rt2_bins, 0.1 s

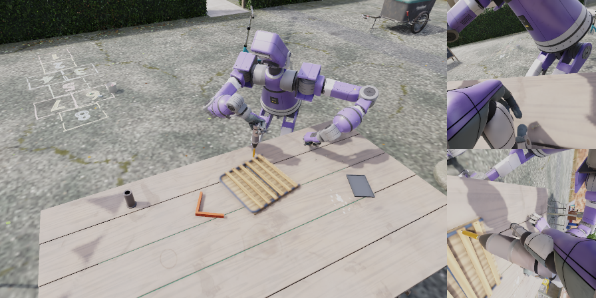R 514 75 196, 50 58 -64, -86 43 -28, 0, tips 71 93 79, 21 36 83, 4 38 72, -12 43 47. L 244 299 28, -30 6 -95, 19 98 0, 5, tips 18 -33 107, 18 -61 108, 6 -43 74, -10 -40 66. Base. Camera 1595 383 1063, -69 -33 -64, -43 90 -1

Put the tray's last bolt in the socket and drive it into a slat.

0 128 128 128 128 128 128 255 128 128 128 128 128 128 128 128 128 128 128 128 128 128 128 128 128 128 244 128 128 128 128 128 128 128 128 128 128 128 128 128 128 128
